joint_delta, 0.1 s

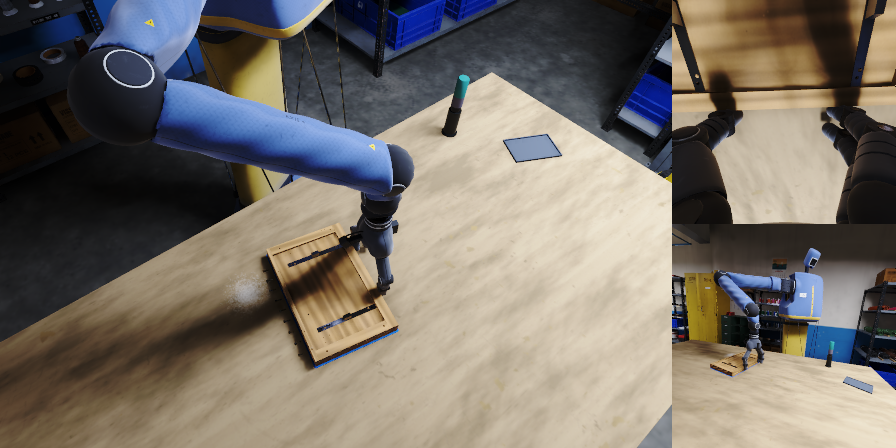R joints 82 71 -114 111 -61 -13 -9, 558 -511 30, 0 0 -100, -72 69 0, 110, tips 0 -67 177, 15 66 178, -15 65 178. Torso joints 799. Base. Camera 732 -1055 954, -27 53 -80, 89 45 1

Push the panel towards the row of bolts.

R499505500501501500495500t500500500i500499500m500501499 B500500500
